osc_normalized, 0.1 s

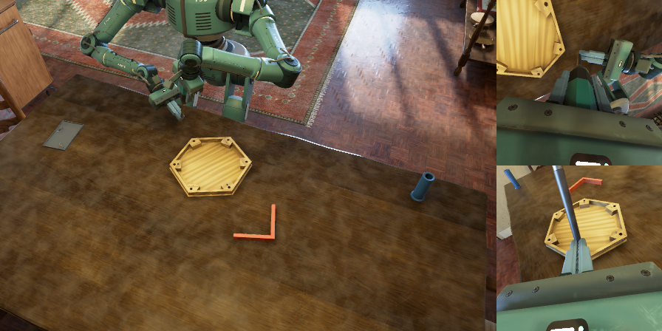R 378 69 135, 38 82 -43, 91 -42 -1, 1. L 406 126 278, -16 -31 -94, -47 -81 35, 34. Base. Camera 1259 703 1111, -59 -24 -77, -38 92 0

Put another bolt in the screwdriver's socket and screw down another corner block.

[0.000, 0.000, 0.000, 0.000, 0.000, 0.000, 1.00, 0.000, 0.000, 0.000, 0.000, 0.000, 0.000, 1.00, 0.000, 0.000, 0.000]
